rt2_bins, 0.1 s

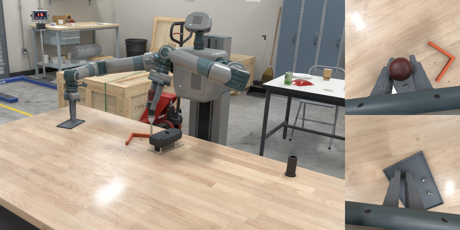R 580 -514 17, 1 0 -100, 32 95 0, 11. L 618 94 226, 33 -11 -94, -35 -94 -1, 33. Camera 1917 1129 730, -78 -54 -31, -58 81 3

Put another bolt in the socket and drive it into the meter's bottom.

0 129 128 127 128 127 126 233 128 128 128 128 128 128 224
